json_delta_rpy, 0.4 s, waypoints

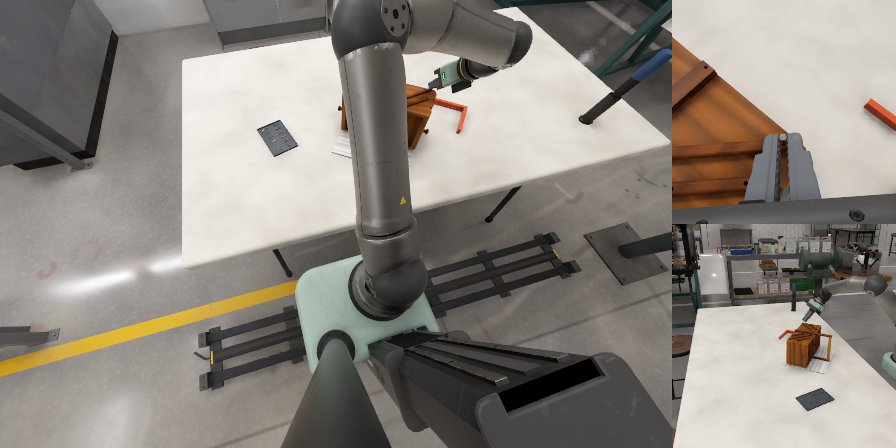R 530 -327 183, 65 7 -76, 14 -99 3, 6. Base. Camera -11 134 623, 39 -11 -91, -28 -96 0

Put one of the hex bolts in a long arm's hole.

{"arm": {"position": {"x": 0.1, "y": 0.1, "z": -7.3}, "grip": 0.00}, "base": {"forward": 0.0, "left": -0.2, "turn_left": 0.0}}
